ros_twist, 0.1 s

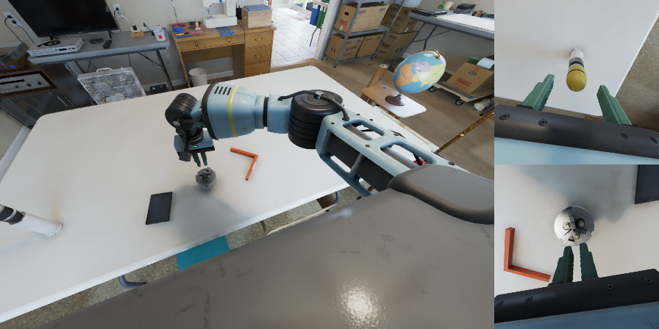R 558 3 115, 0 0 -100, 12 99 0, 12. L 540 533 230, 0 0 -100, -100 -4 0, 70. Base. Head -20 53. Camera 168 -25 577, 56 -21 -80, -34 -94 0

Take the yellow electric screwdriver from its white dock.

right_twist: {linear: {x: 0.000, y: 0.000, z: 0.000}, angular: {x: 0.00, y: 0.00, z: 0.00}}
right_gripper: {position: 0.012}
left_twist: {linear: {x: -0.005, y: 0.003, z: -0.127}, angular: {x: 0.00, y: 0.00, z: 0.00}}
left_gripper: {position: 0.070}
cmd_vel: {linear: {x: 0.000, y: 0.000}, angular: {z: 0.00}}
head: {pan: 0.00, tilt: 0.00}
